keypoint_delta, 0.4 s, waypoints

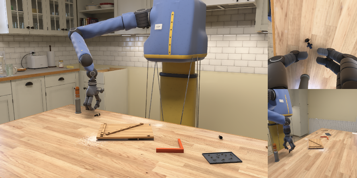R -291 470 1676, 1 100 0, -45 0 -90, 24, tips 0 -24 158, 15 22 160, -15 22 160. Base. Camera 523, 0 19 98, 100 0 0

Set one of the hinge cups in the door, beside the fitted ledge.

R500552506502500504498500496t500500500i500500500m500500500
